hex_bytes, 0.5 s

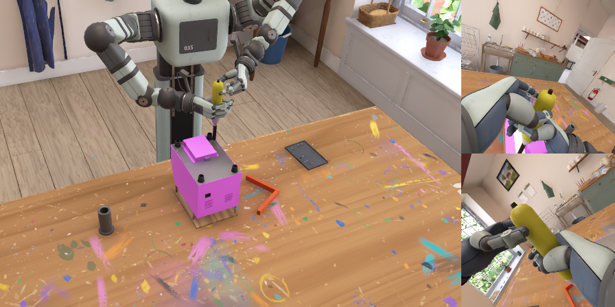R 60 889 1347, 94 -3 34, 34 1 -94, 0, tips 12 46 97, 18 40 104, 3 36 102, -10 35 100. L 21 833 1333, -83 34 -44, -46 0 89, 16, tips 13 -20 104, 13 -59 105, 5 -38 53, -9 -36 47. Base. Camera 1218, 4 63 78, 100 -7 0

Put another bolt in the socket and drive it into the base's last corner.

7E17FD8048148067F5FEB8008008008008008008008008008008008007E1801807800800800FD4800800800800800800800800800800800800800800800
